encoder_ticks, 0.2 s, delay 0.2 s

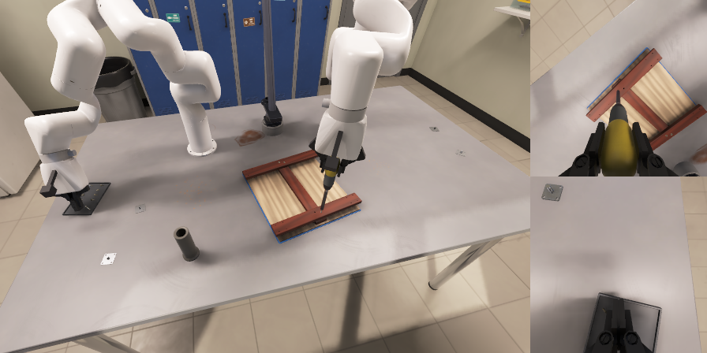R joints -11 29 -56 130 74 48 -121, 313 -740 43, 42 0 -91, 1 -100 0, 0. L joints 31 16 2 95 0 69 -2, 527 30 236, -1 -1 -100, -56 -83 1, 34. Camera 940 -231 658, -69 14 -71, 22 98 -2
1922,2383,1415,3522,2886,2589,675,0,2397,2234,2070,3125,2053,2838,2027,34

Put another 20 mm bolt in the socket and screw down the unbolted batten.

1922,2383,1415,3522,2886,2590,675,0,2397,2235,2071,3142,2053,2820,2028,0
